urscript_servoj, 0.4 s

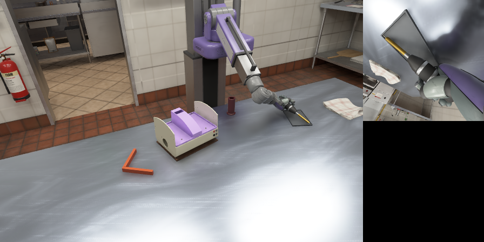R joints 6 63 119 61 -90 70, 569 161 73, -3 98 18, -18 17 -97, 0, tips 36 65 102, 19 31 75, 5 29 74, -8 26 68, -19 29 64. Torso joints 682. Base. Camera 1470 -762 711, -80 27 -53, 35 93 -6
servoj([0.1080, 1.0954, 0.119, 1.0622, -1.5743, 1.2264])
rq_move(255)
set_thumb([0.036, 0.065, 0.102])
set_index([0.019, 0.031, 0.075])
set_middle([0.005, 0.029, 0.074])
set_ring([-0.008, 0.026, 0.068])
set_little([-0.019, 0.029, 0.064])
set_torso([0.682])
set_base([0.000, 0.000, 0.0000])

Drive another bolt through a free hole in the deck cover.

servoj([0.1045, 1.1006, 0.122, 1.0604, -1.5705, 1.2337])
set_thumb([0.034, 0.071, 0.098])
set_index([0.020, 0.031, 0.055])
set_middle([0.005, 0.029, 0.072])
set_ring([-0.008, 0.028, 0.056])
set_little([-0.015, 0.030, 0.063])
